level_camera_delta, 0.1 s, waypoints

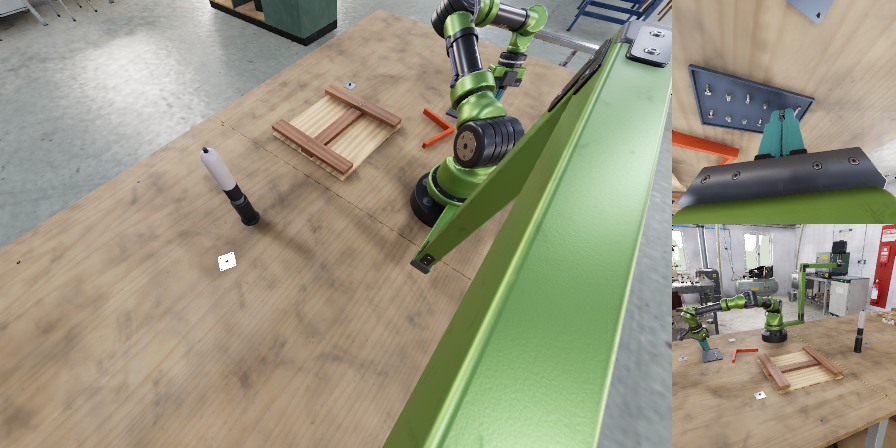R 518 496 711, -4 95 -30, 99 1 -13, 6. Camera 527, 0 88 47, 100 0 0

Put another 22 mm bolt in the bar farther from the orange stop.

R500500498498466499494
